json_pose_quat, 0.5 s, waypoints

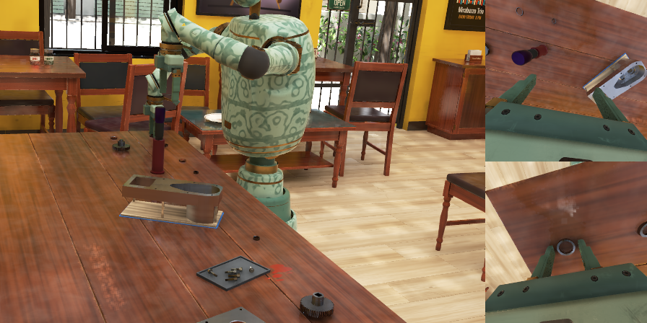R 333 -325 775, 0 0 -100, 0 100 0, 46. L 465 242 1054, 0 0 -100, 0 100 0, 110. Base. Camera 1066 2059 1423, -41 -86 -29, -91 41 8
{"right": {"position": [0.333, -0.325, 0.775], "rotation": [0.002, 0.001, 1.000, -0.001], "gripper": 0.046}, "left": {"position": [0.465, 0.242, 1.054], "rotation": [0.001, 0.001, -1.000, 0.001], "gripper": 0.110}, "base": [0.000, 0.000, 0.000]}

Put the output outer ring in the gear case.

{"right": {"position": [0.333, -0.326, 0.772], "rotation": [0.003, 0.001, 1.000, -0.001]}, "left": {"position": [0.465, 0.242, 1.053], "rotation": [0.000, 0.001, -1.000, 0.001]}}
